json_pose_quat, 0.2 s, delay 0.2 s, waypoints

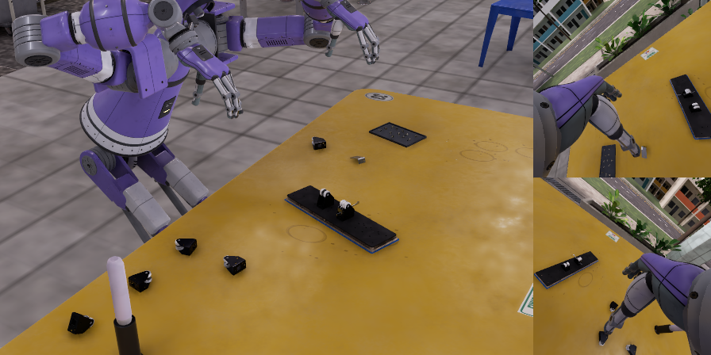R 448 -292 329, 2 0 -100, 100 -4 2, 96, tips 15 -12 123, 21 106 124, 4 106 125, -13 107 122. L 572 108 341, 0 0 -100, -100 0 0, 96, tips 15 12 123, 21 -106 124, 4 -106 125, -13 -107 122. Base. Camera 1310 -1400 905, -49 73 -48, 84 54 -3
{"right": {"position": [0.448, -0.292, 0.329], "rotation": [0.007, 0.720, 0.694, 0.009], "gripper": 0.096, "thumb": [0.015, -0.012, 0.123], "index": [0.021, 0.106, 0.124], "middle": [0.004, 0.106, 0.125], "ring": [-0.013, 0.107, 0.122]}, "left": {"position": [0.572, 0.108, 0.341], "rotation": [0.000, 0.707, -0.708, 0.001], "gripper": 0.096, "thumb": [0.015, 0.012, 0.123], "index": [0.021, -0.106, 0.124], "middle": [0.004, -0.106, 0.125], "ring": [-0.013, -0.107, 0.122]}, "base": [0.000, 0.000, 0.000]}

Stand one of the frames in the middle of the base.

{"right": {"position": [0.449, -0.337, 0.323], "rotation": [0.012, 0.741, 0.671, 0.027]}}
